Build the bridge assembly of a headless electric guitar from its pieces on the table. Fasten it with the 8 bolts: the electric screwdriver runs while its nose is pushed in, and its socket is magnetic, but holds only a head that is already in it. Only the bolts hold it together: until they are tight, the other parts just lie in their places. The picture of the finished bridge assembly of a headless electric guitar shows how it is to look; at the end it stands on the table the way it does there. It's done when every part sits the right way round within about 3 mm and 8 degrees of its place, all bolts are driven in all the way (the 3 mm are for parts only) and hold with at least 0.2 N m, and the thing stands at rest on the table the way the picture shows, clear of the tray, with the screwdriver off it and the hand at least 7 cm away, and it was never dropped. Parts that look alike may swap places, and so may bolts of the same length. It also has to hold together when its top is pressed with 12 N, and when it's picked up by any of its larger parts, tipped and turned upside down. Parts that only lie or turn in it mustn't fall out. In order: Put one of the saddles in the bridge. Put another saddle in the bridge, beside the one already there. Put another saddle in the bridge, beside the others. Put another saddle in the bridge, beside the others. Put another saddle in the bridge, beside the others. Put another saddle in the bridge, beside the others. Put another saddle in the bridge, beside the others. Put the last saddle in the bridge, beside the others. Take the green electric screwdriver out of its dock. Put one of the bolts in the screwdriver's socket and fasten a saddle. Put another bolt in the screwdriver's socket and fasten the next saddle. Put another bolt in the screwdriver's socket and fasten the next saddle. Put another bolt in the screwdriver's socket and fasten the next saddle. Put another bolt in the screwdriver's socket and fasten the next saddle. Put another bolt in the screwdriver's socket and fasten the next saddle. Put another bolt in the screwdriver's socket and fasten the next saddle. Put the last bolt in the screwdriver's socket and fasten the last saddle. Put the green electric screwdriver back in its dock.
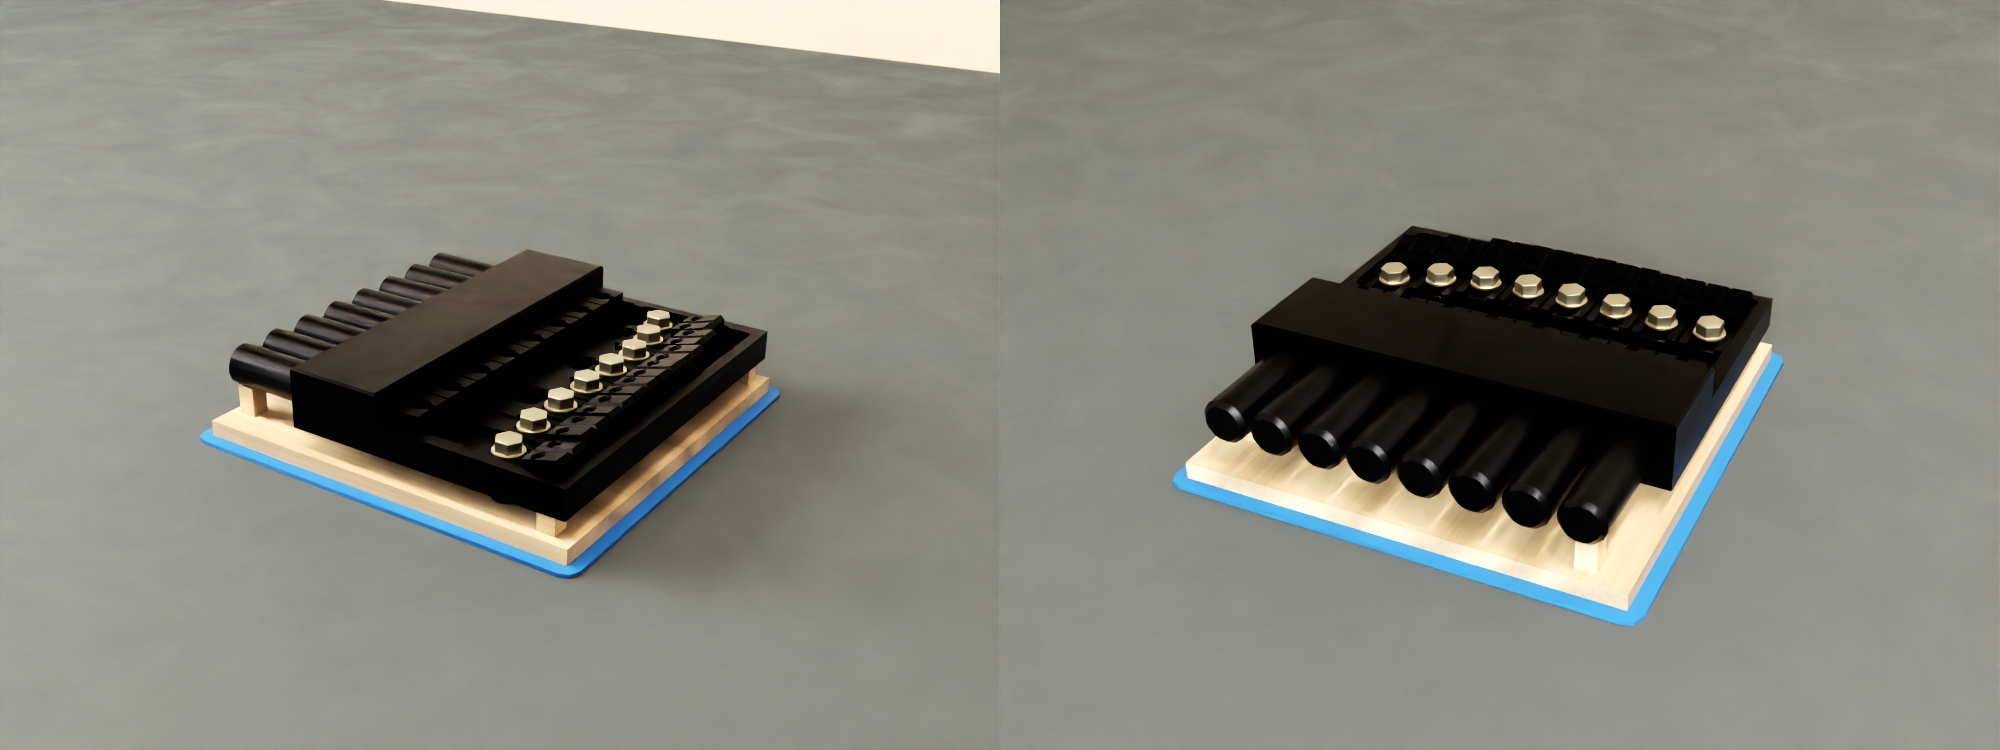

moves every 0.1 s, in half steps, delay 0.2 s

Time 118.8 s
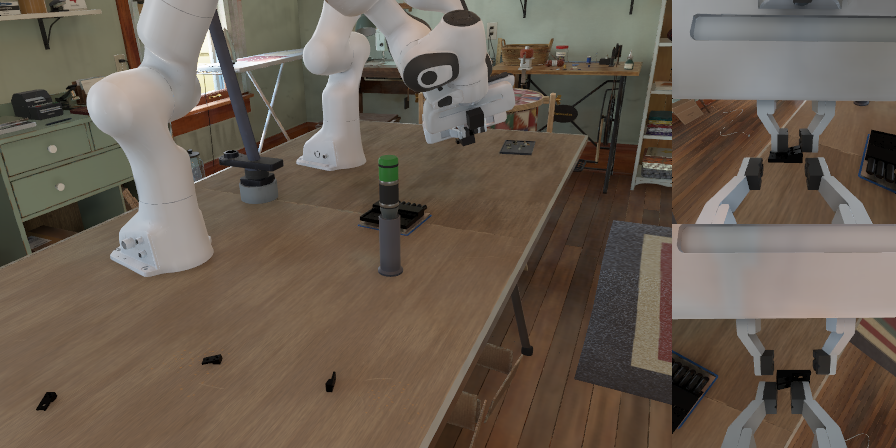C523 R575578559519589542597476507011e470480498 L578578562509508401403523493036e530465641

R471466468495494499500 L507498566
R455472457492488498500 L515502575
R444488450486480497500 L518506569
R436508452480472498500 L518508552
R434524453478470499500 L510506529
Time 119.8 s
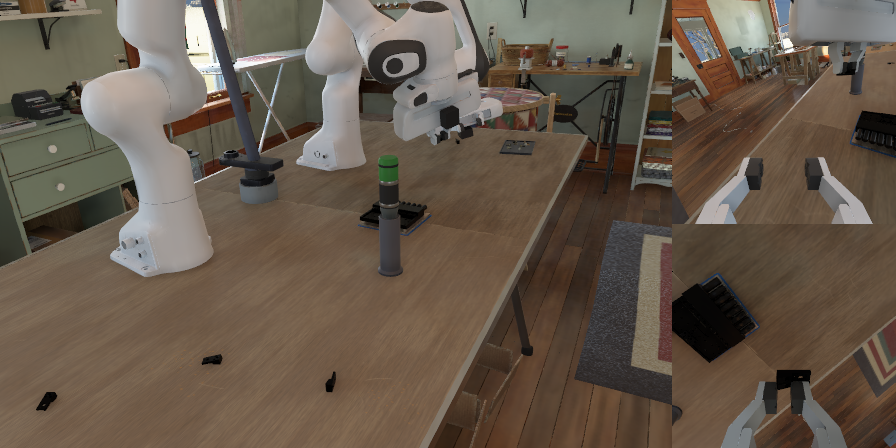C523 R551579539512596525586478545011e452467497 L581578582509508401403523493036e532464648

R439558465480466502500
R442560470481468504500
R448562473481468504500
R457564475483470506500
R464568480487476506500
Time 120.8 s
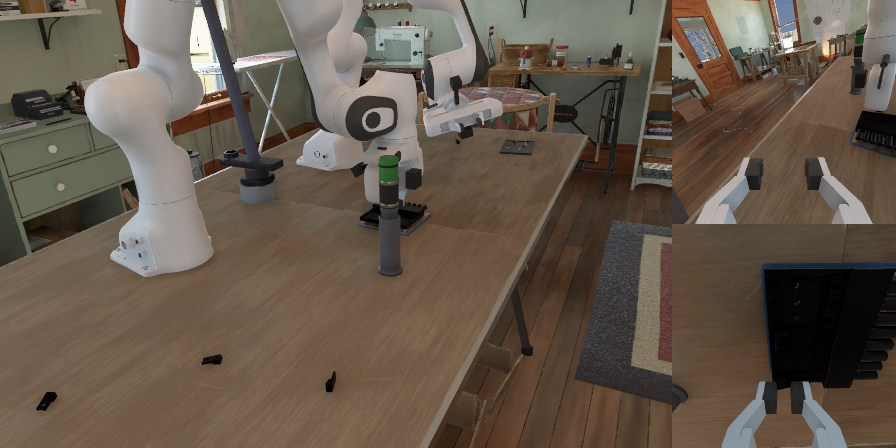C523 R528611525500600500554500584011e462474496 L581578582509508401403523493036e532464648

hold
hold
hold
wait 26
R503500498
R506500499
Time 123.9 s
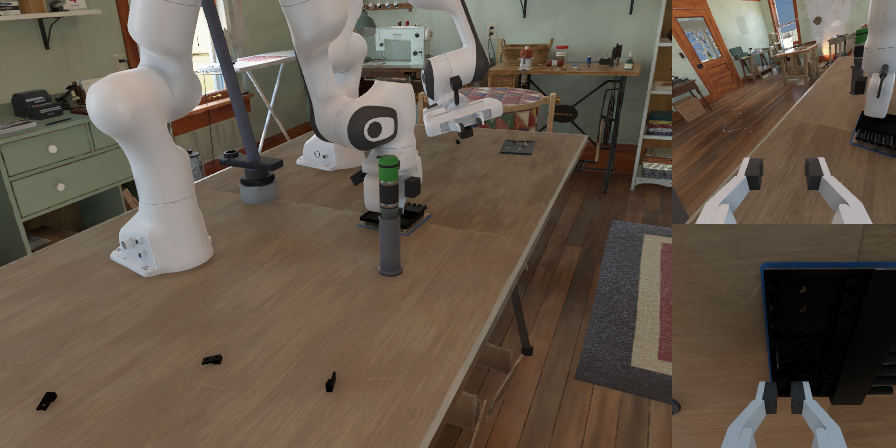C523 R528613525500600500555500584011e462474496 L581578582509508401403523493036e532464648

hold
R500502500
R499504498
R500506500
R500506500
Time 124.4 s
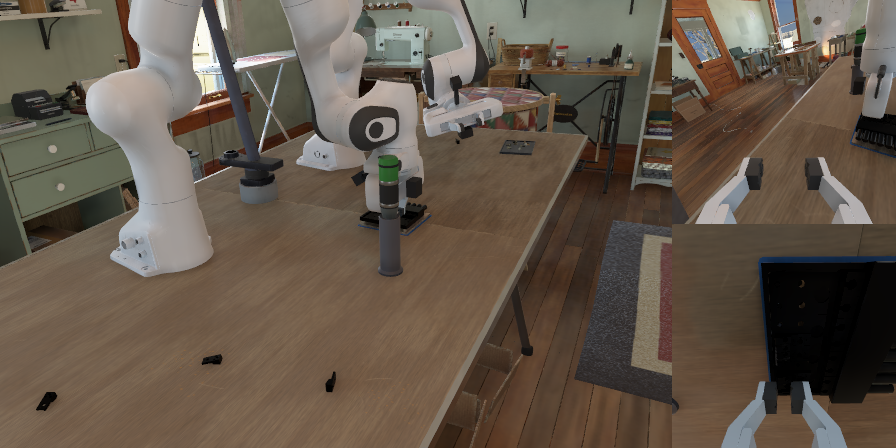C523 R529614524500600500555500584011e463475495 L581578582509508401403523493036e532464648

R498506501
R498506501
hold
R498504501
hold
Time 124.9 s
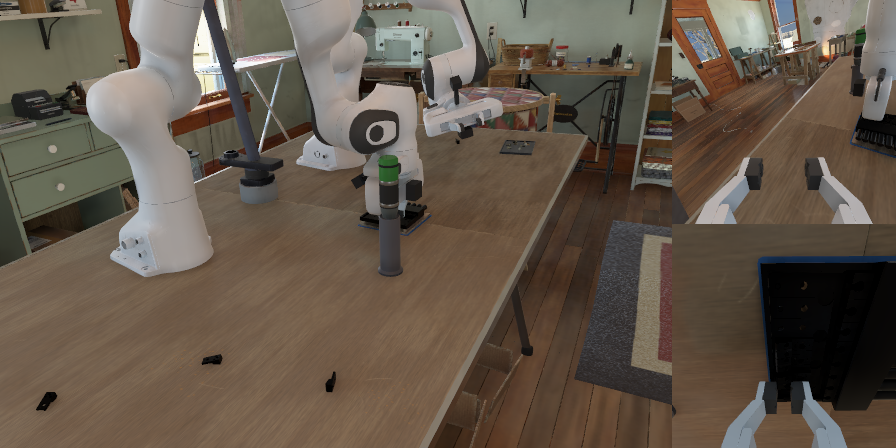C523 R529615525500600500555500584011e464475495 L581578582509508401403523493036e532464648

R500504500
hold
R500504500
hold
R500504500
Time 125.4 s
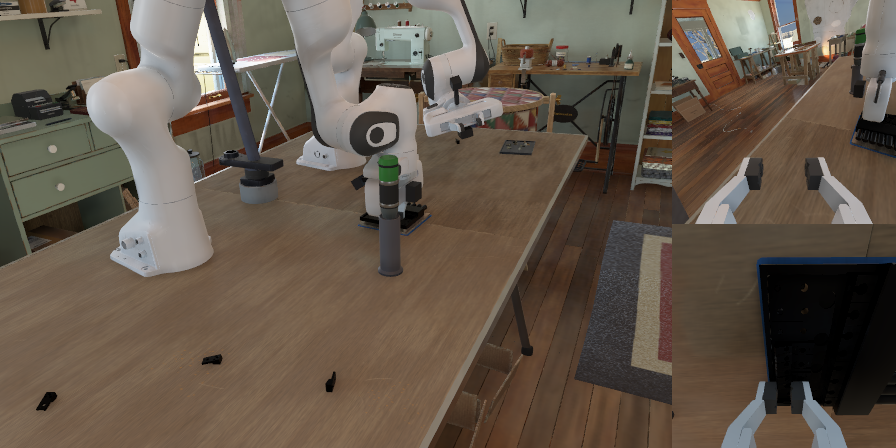C523 R529616525500600500555500584011e464476495 L581578582509508401403523493036e532464648

hold
hold
hold
Re504506479
hold
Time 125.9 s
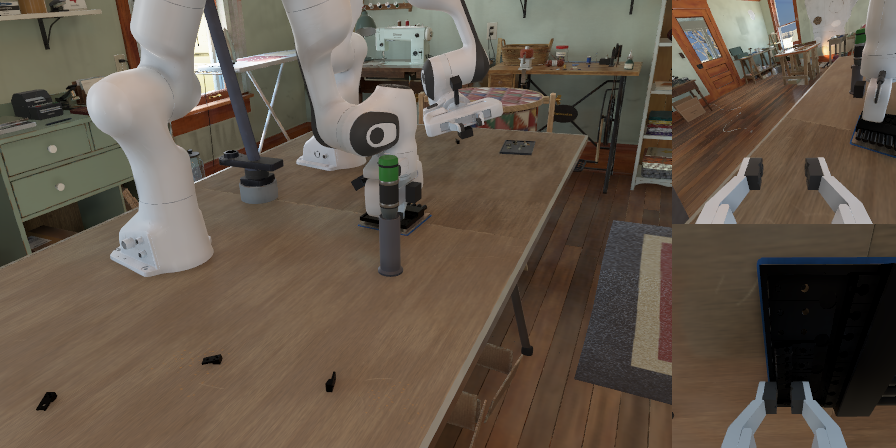C523 R529616525500600500555500584011e464476495 L581578582509508401403523493036e532464648

R500502500500500500500
hold
hold
R500500500
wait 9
R500498500
hold
hold
hold
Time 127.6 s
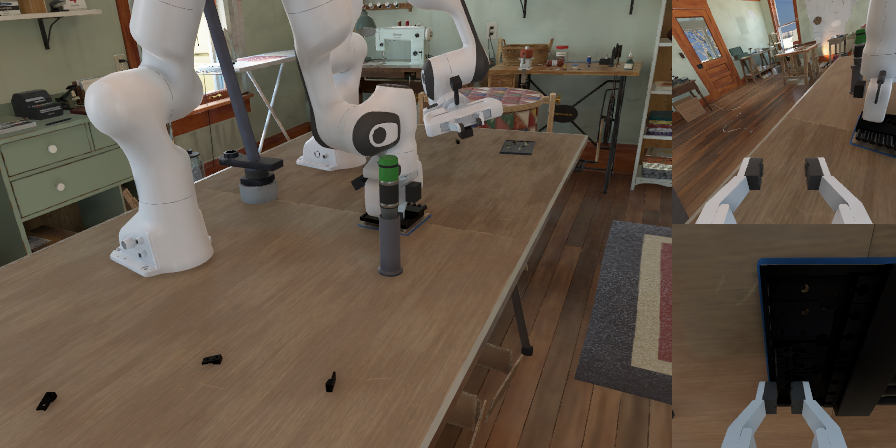C523 R529616525500600500555500584011e464476493 L581578582509508401403523493036e532464648

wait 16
R500500500500500500515
R500500500500500500506
hold
hold
hold
hold
R500498500
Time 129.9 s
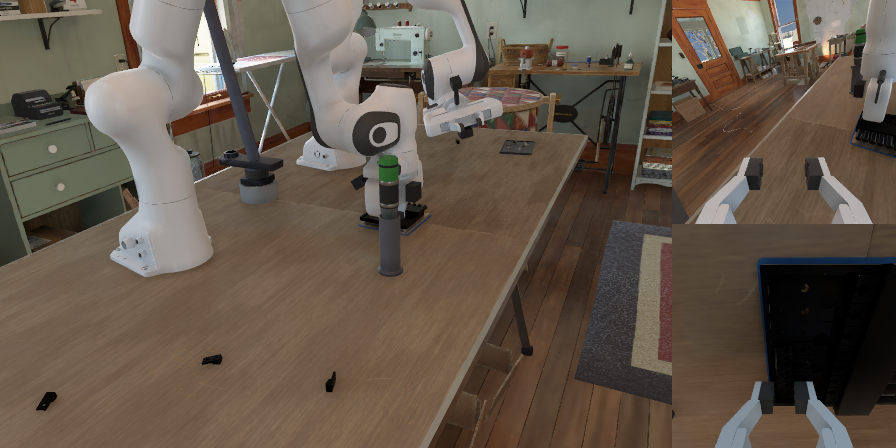C523 R529616525500600500555500584017e464476493 L581578582509508401403523493036e532464648

R502480499
R502458499
R505432492500506500500
R504416488501512502519
R508410479501522502500
R504414472499530503500
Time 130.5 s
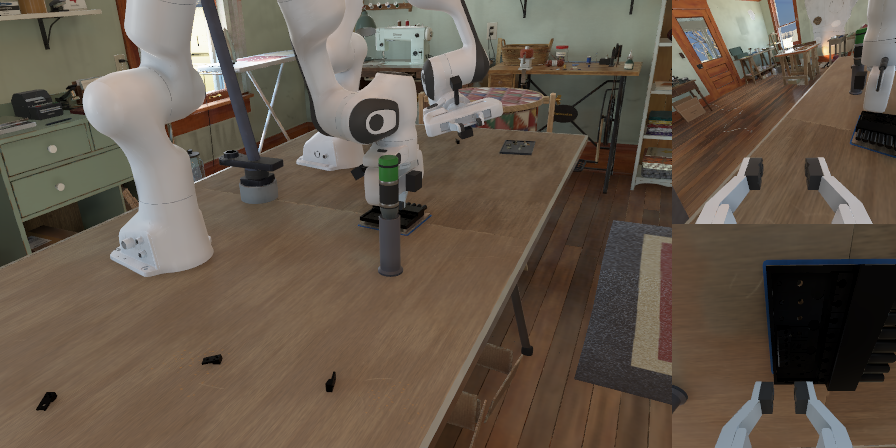C523 R529605524500600500557500582017e454469494 L581578582509508401403523493036e532464647

R508418463500536504500
R510418459500538504500
R512418453499538503500
R510420452499538503500
R509424445500540504500
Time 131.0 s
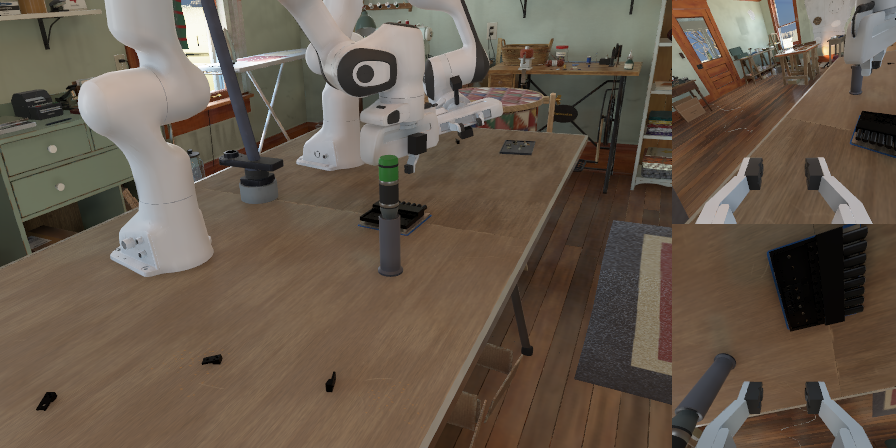C523 R531583515498600500579501562036e437460502 L581578582509508401403523493036e532464648

R507428442499540503500
R505432434499538503500
R503438428498538504500
R501444420498538504500
R499448417499538503500
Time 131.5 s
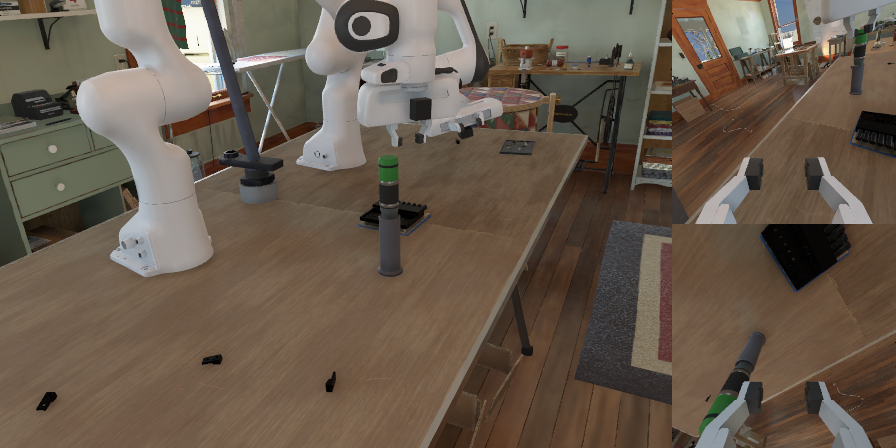C523 R533563499496600501595503530036e428458507 L581578582509508401403523493036e532464648

R499454414499538503500
R500462416498538504500
R498470415498538504500
R494474413498538504500
R489480408497538502500
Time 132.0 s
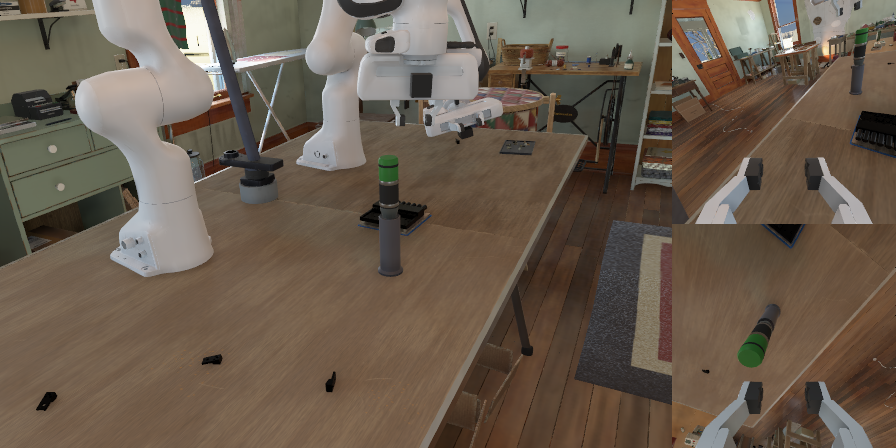C523 R533550475494600501599506490036e427458505 L581578582509508401403523493036e532464648

R485490409497538502500
R480502409498538504500
R478510410498538504500
R477522411497538502500
R475528412497538502500
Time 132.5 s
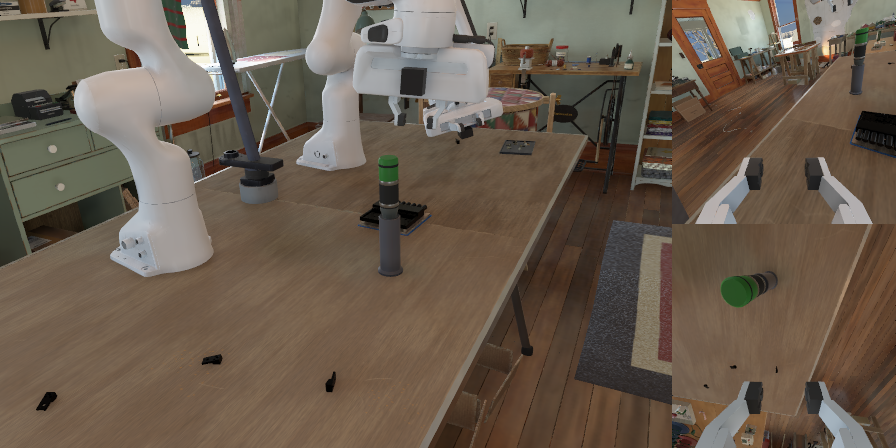C523 R528549450491600502589509455036e429458497 L581578582509508401403523493036e532464648

R472536419497536502500
R471542424495536503500
R469552430495538503500
R470560434497538502500
R469560437495538503500
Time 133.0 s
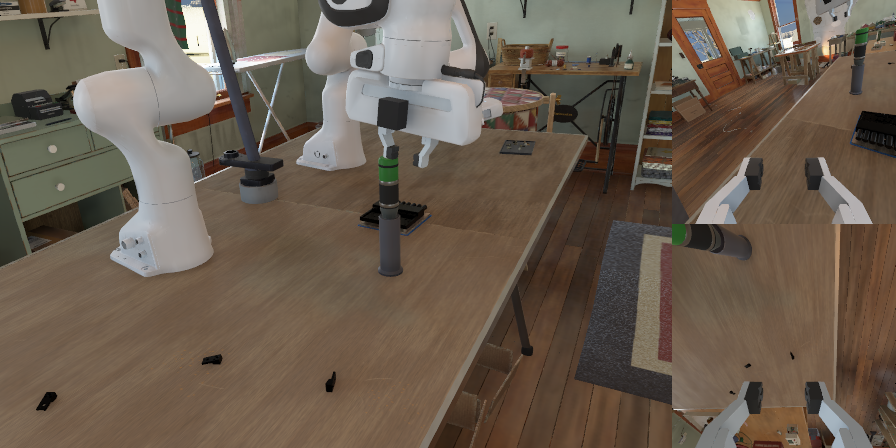C523 R522557431490599502570509429036e433461487 L581578582509508401403523493036e532464647

R470560439495536503500
R468564442495536503500
R463570447495538503500e509520453
R465574453494538501500
R468574454494538501500
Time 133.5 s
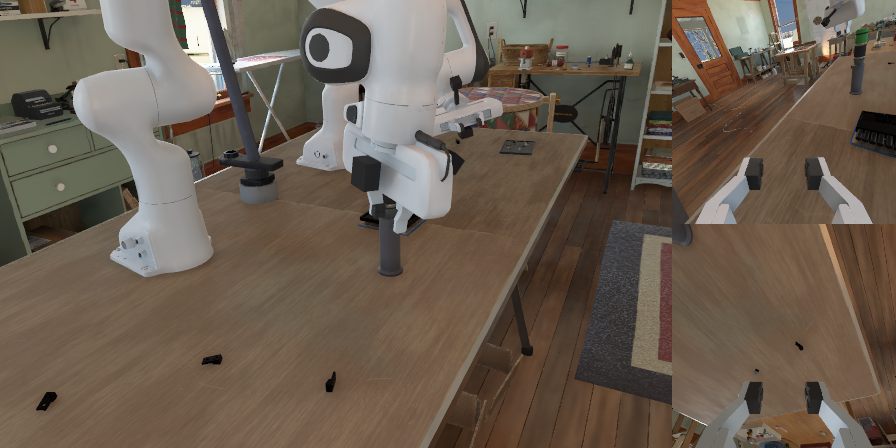C523 R513574415487599503541507409036e437466476 L581578582509508401403523493036e532464647

R467574457495536503500
R465576461495536503500
R463582466495536503500
R465586472495536503500
R470580478494530501500
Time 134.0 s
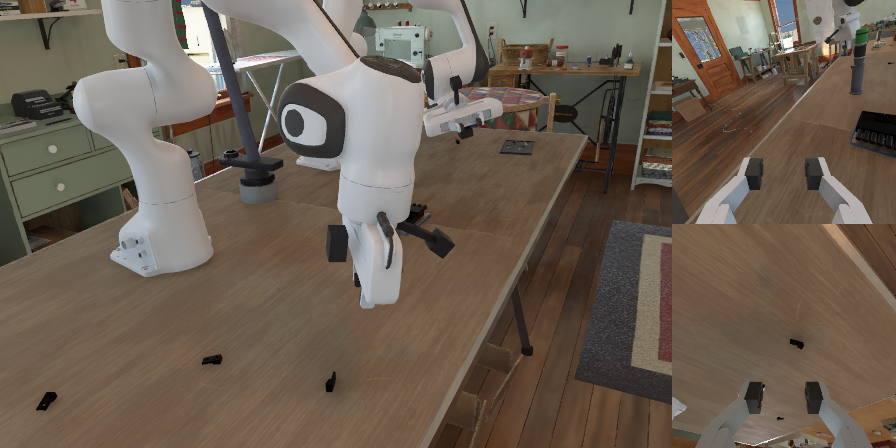C523 R504594403486599503506504400036e441473464 L581578582509508401403523493036e532464648

R476572484496522500500
R482562490497514499500
R487554494498506501500
R495532499
R498512501
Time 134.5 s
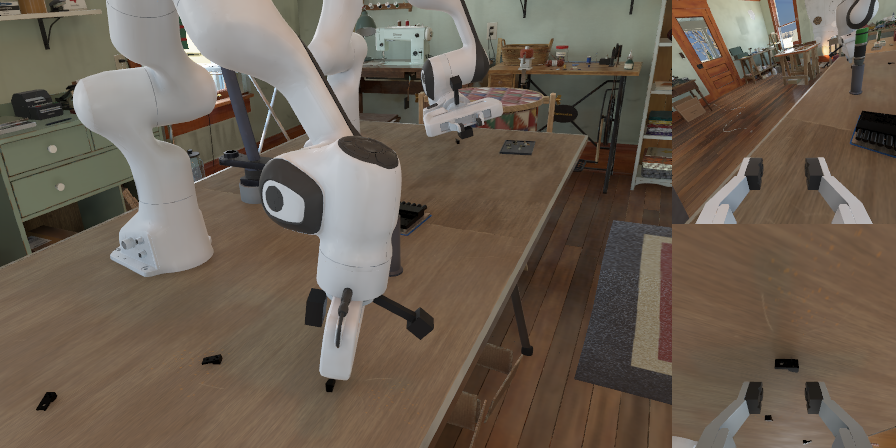C523 R497614398485599503484501401036e445482455 L581578582509508401403523493036e532464648

hold
hold
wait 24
R496504500500502500500
R493506500500504500500
R493510500
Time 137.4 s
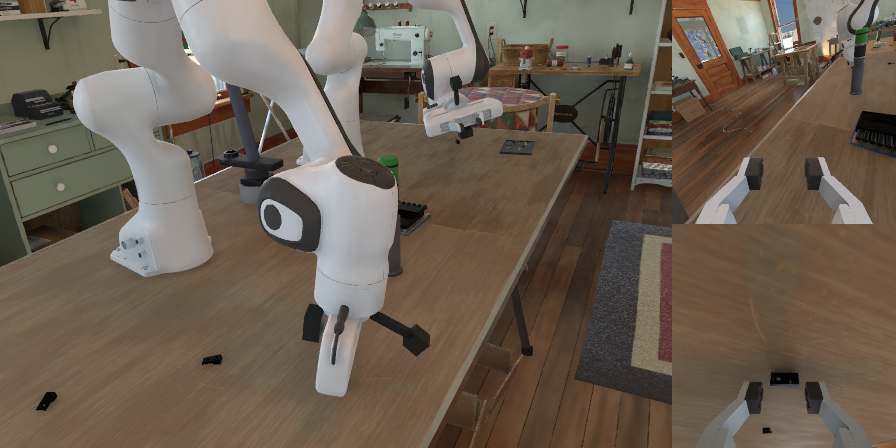C523 R496617398485599502484500401036e446483455 L581578582509508401403523493036e532464648

R498510501
R501510502
R501506502
hold
R499502498
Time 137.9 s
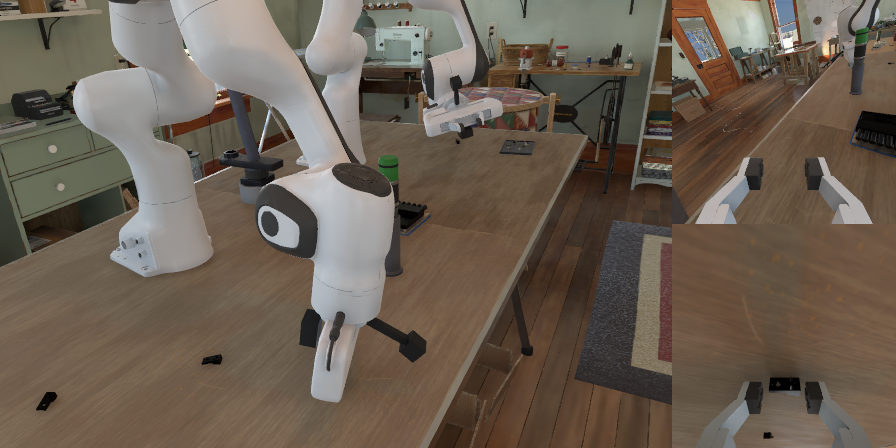C523 R495619398485599503482500402036e446484454 L581578582509508401403523493036e532464648

hold
hold
R500500500500500500486
hold
hold
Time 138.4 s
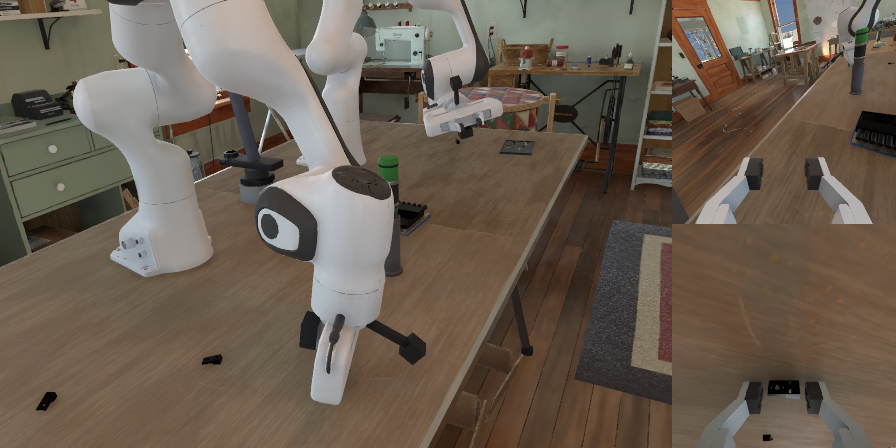C523 R495619398485599503482500402036e446484454 L581578582509508401403523493036e532464648

hold
R500500500500500500492
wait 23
R501494502
R501474502502502499500
R504454502502504499500
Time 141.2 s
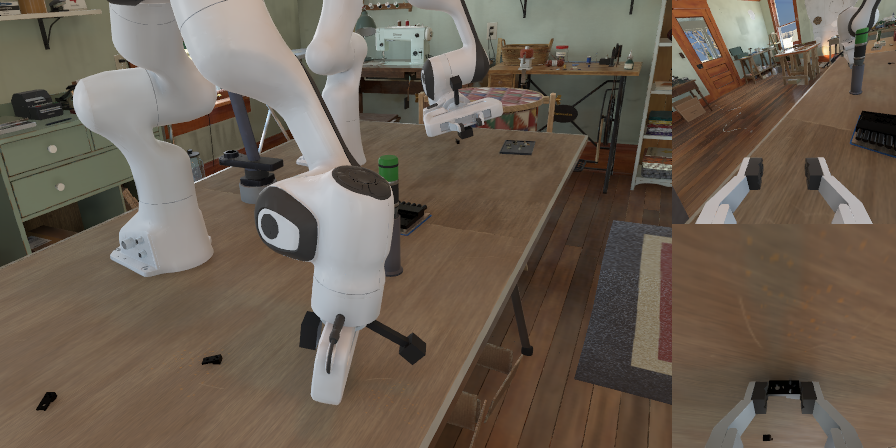C523 R495619398485599503482500402027e446484454 L581578582509508401403523493036e532464648

R507446508504512502500
R513448518509520506500
R517448520511528507500
R517448525514532508500
R519452528515534510500
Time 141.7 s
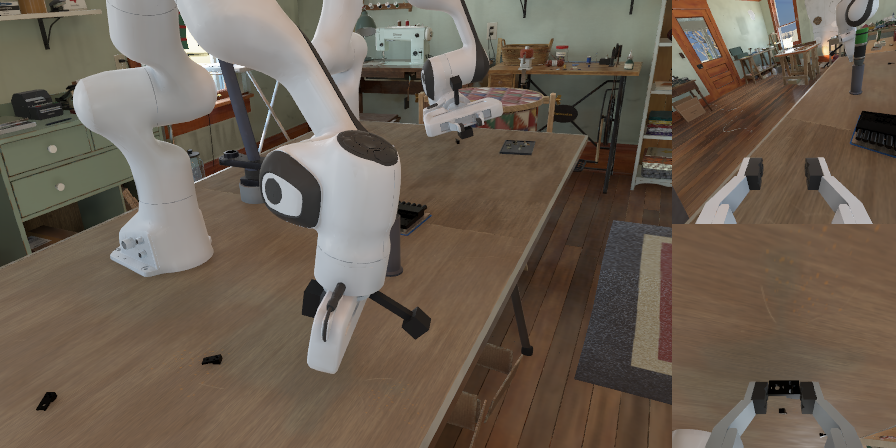C523 R498606401483598510468504405027e444478459 L581578582509508401403523493036e532464647

R526456531514534512500
R527458533515534514500
R526458536515534514500
R524458537514534515500
R527460537514532515500
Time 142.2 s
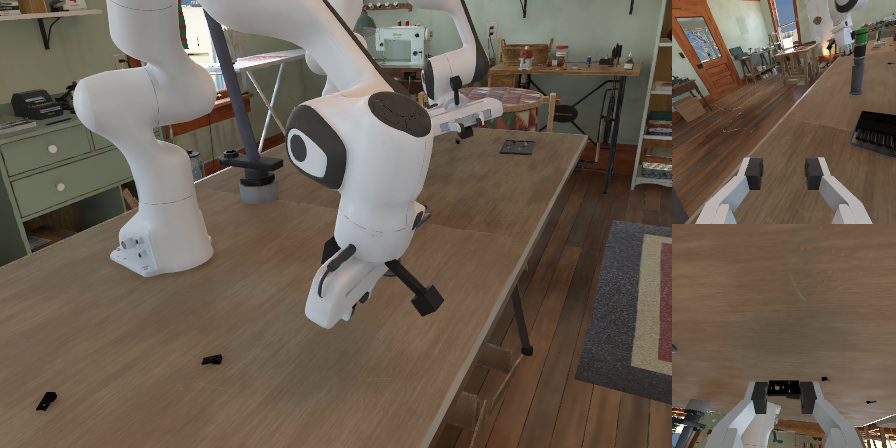C523 R504594410480594529439511422027e444476463 L581578582509508401403523493036e532464648

R530462538513532518500
R528466539514532520500 L500498496
R528466539514530520500 L498488480500502504500
R528464539514530520500 L495478461502506508483
R529464541512530521500 L490474441504510514500
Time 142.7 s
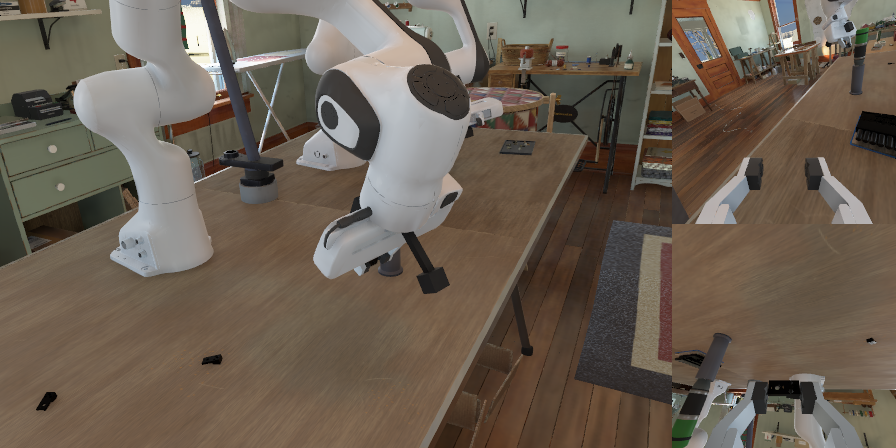C523 R511584420476586545417506445027e447476464 L581577580508508401403522494036e531463647

R528466542513528522500 L484472430508514521500
R527468540512528523500 L479470426511518526500
R526466538513528525500 L480466428512520528500
R527466537513528525500 L483468426513520529500
R527468540513526525500 L485470425515520528500
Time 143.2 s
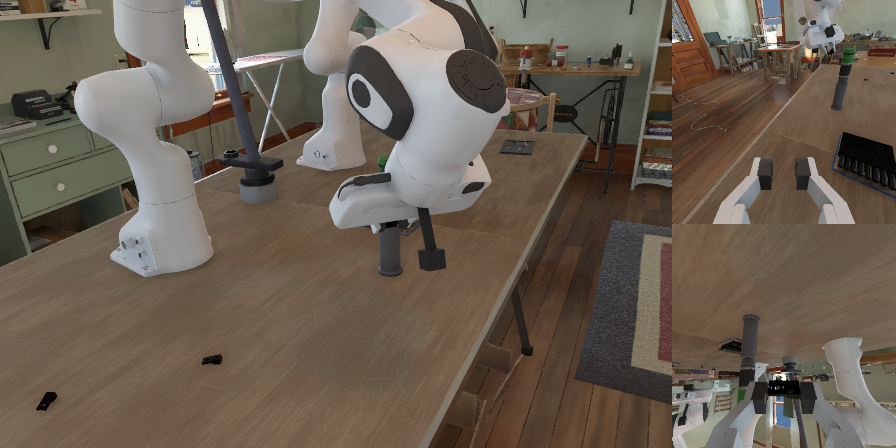C523 R518574431474575560405492470027e450478464 L577570562492515401400502508019e525461645

R526470543513524525500 L482472427517518527500
R524472544512524528500 L480474428519518528500
R523474549513524529500 L478474425519518528500
R524476551513522529500 L478474425521516527500
R527476549513522529500 L476476426520516525500
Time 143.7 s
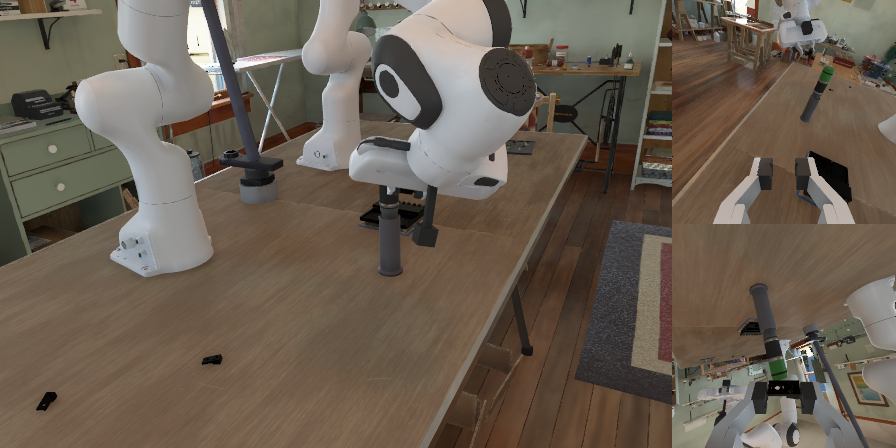C523 R525566442473562574405469490027e454480464 L572562542470525408407472523019e524462641

R530476550513520529500 L475478428520516525500
R526476550511520530500 L475478428523516526500
R524478551511518530500 L473478428524514525500
R521480550511518530500 L473480428526514524500
R518482552512516532500 L470482427525514522500
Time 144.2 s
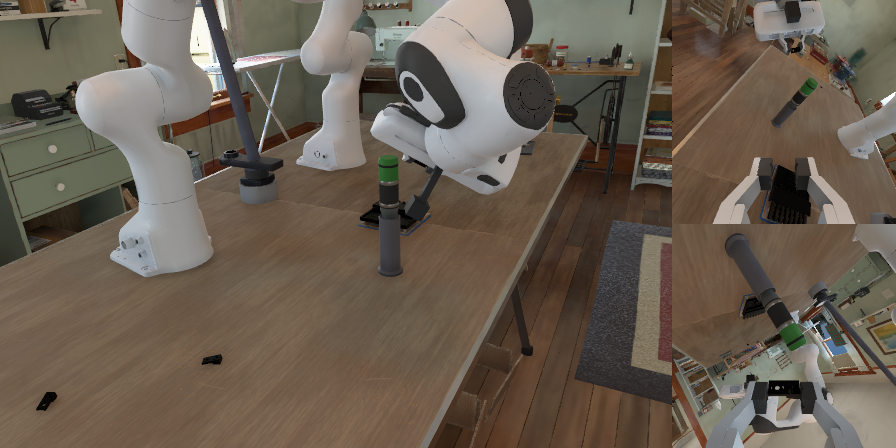C523 R533559457472544585419441504027e457483465 L565556521448534421423442526019e527466633

R515482552511516533500e503504498 L465482427527514521500e509524457
R514484554511514533500 L462484429527514521500
R509492558512514532500 L460484431529512520500
R502500557510510529500 L459488432529512520500
R498508548508508521500 L454492432526512517500
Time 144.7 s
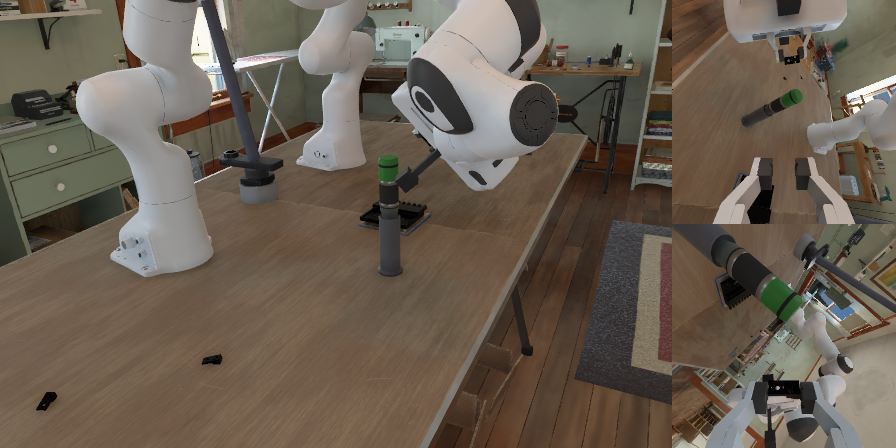C523 R536556471473528592440420507027e459483466 L557552503433539437438424518019e531473621

R498512536504504511500 L456502435525510515500
R500510519503502505500 L452506440519508512500
L450510448511504507500
L457514460504502502500
L468516475
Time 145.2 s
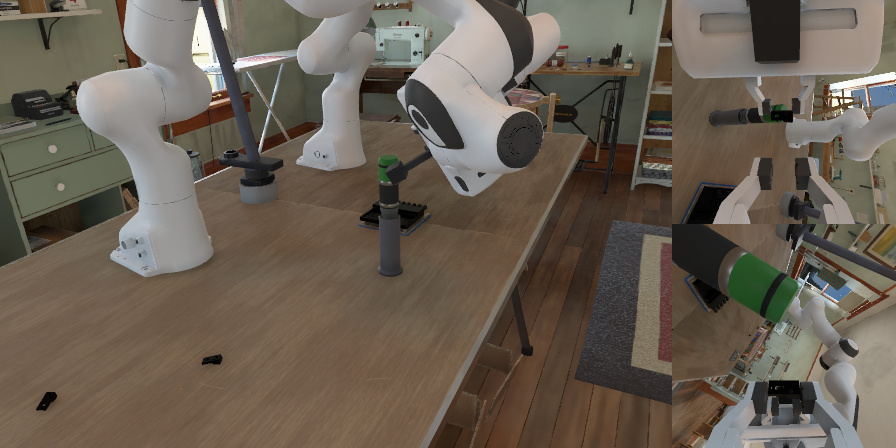C523 R536557479473521594449414505027e460483468 L544552487423542452449414506019e533484610

L484512489500498500500
hold
L500500500
hold
hold
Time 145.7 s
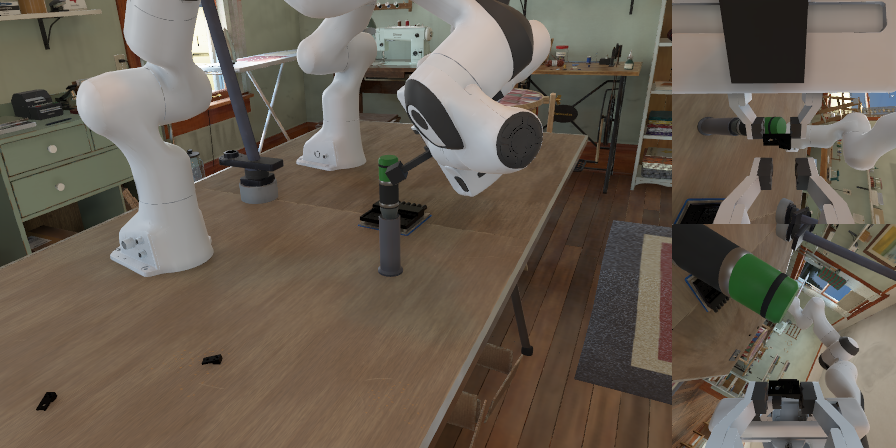C523 R536557479474521594449414505027e460483468 L539554483423542452449414506019e532485607

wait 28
L497502499
L489506497
L482508497502502499500
L484508496
L492504495500500500500
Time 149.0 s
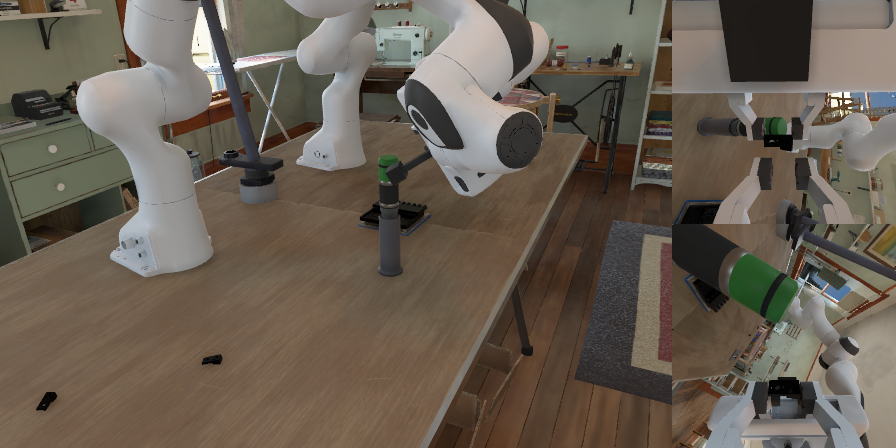C523 R536557479473521594449414505027e460483468 L537555483423543453449414506019e531485607

L495504496
L495502496
L496500498
L497500499
hold
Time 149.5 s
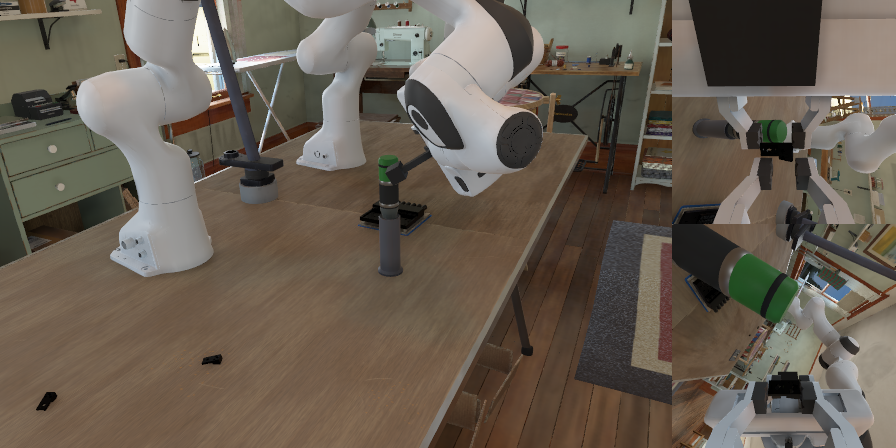C523 R536557479473521594449414505027e460483468 L536556482423542453449414506019e531486606

L497500499
hold
L499500498
hold
L500500500500500500490
hold
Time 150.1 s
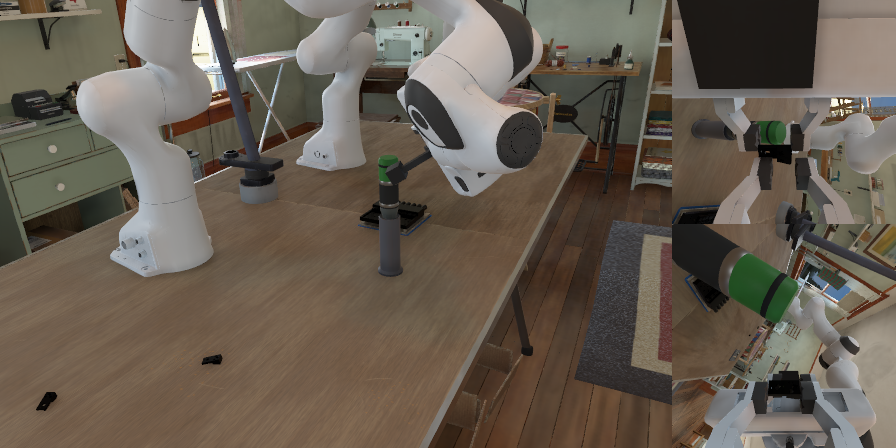C523 R536557479473521594449414505027e460483468 L535556482423542452449414506019e531486606

hold
hold
L500500500500500500496
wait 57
R500500500500500500515
R500500500500500500509
hold
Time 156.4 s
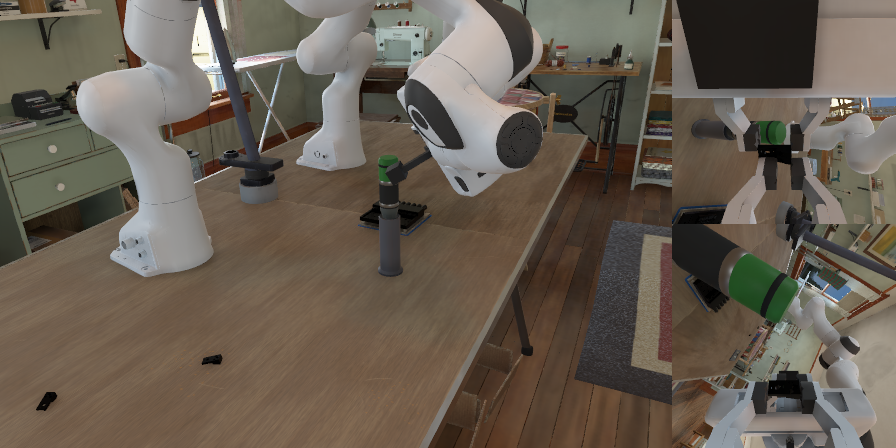C523 R536557479474521594449414505029e460483468 L535556482423542452449414506011e531486606

hold
hold
hold
hold
R504498484 L509494506
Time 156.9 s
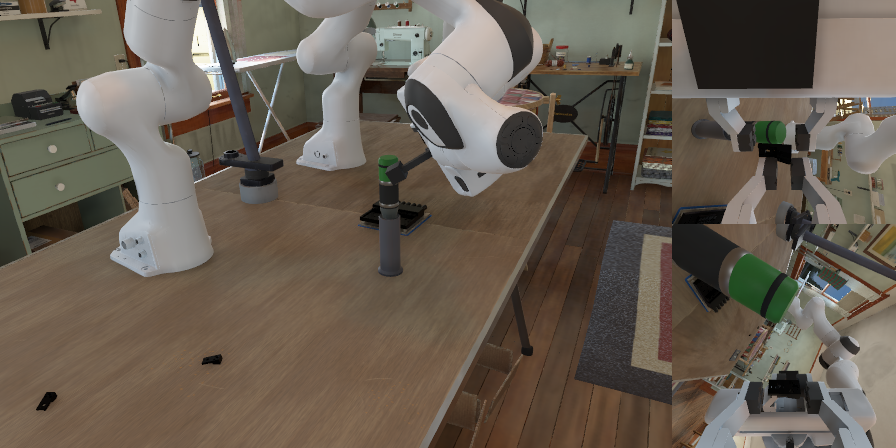C523 R536557479474521594449414505036e460483468 L535556482423542452449414506011e531486606

R511494463500500500485 L519486516
R504494444496500498500 L528482535505498497500
R491496435493498492500 L528486553511498496500
R476506433489498486500 L512494565516496492500
R463516436485496479500 L492506572523494488500
R453522442480494475500 L472514570529492482500
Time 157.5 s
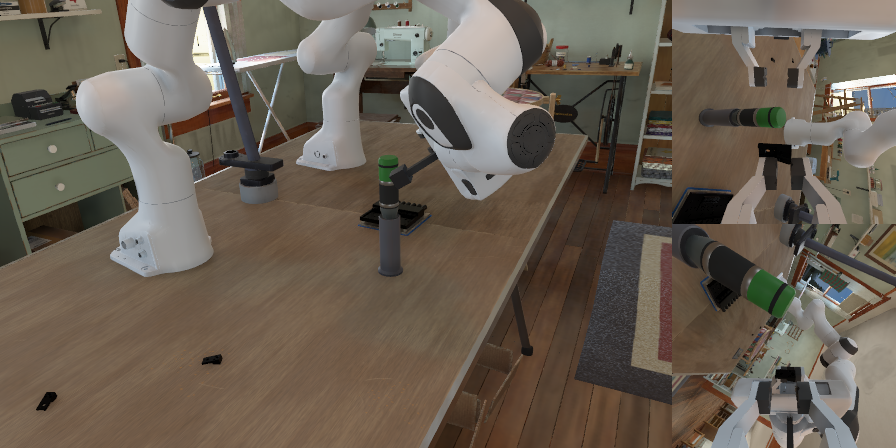C523 R536557466474526593446416508021e459486464 L541553491425546453447415500011e529478613

R447526450479490473500 L468522566533490480500
R443528455476488472500 L463530562533490480500
R439528457473488472500 L465536561533488480500
R440526462473488472500 L464540557531486479500
R439528465475486473500 L462544553531484479500
